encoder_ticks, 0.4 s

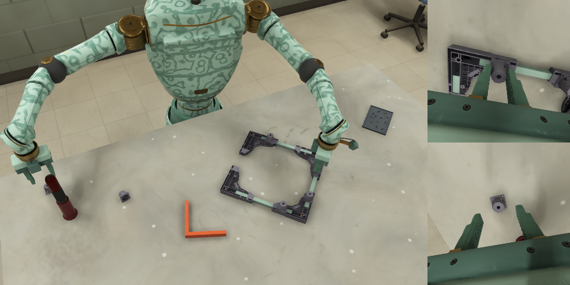R joints 79 73 -67 61 117 -105 6, 486 -628 75, 0 0 -100, -23 97 0, 56. L joints 81 30 -56 53 101 -116 -73, 652 323 47, -1 -1 -100, 80 -61 0, 26. Torso joints 224. Base. Camera 1338 -238 1086, -64 16 -75, 24 97 0
2951,2878,1282,2738,3380,857,2117,56,2965,2392,1406,2647,3196,727,1217,26,224,0,0,2048

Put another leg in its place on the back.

2952,2877,1282,2736,3379,856,2118,56,2958,2391,1407,2645,3187,737,1210,16,224,0,0,2048
